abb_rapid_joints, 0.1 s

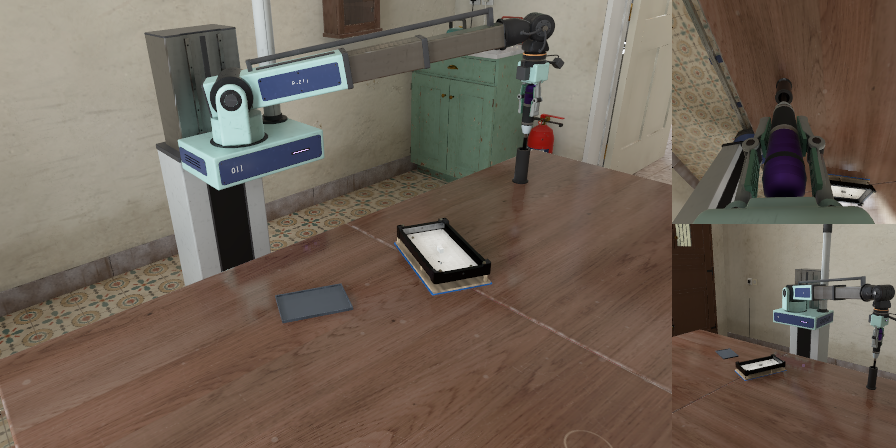R joints -58 98 193 192 0 -98 -21, 488 714 225, 0 0 -100, 98 -18 0, 32. Torso joints 605. Base. Camera 1396 -669 658, -72 53 -44, 61 79 -5
MoveAbsJ [-58.3,98.0,192.7,192.4,0.2,-97.9,-21.4], vmax, fine, tool0;
g_MoveTo 32.4;
Set_torso [605.0];
Set_base [0.0,0.0,0.0];

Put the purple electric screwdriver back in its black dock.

MoveAbsJ [-58.2,95.9,190.0,189.7,0.2,-95.8,-21.6], vmax, fine, tool0;
g_MoveTo 22.6;
Set_base [0.0,-0.1,0.0];
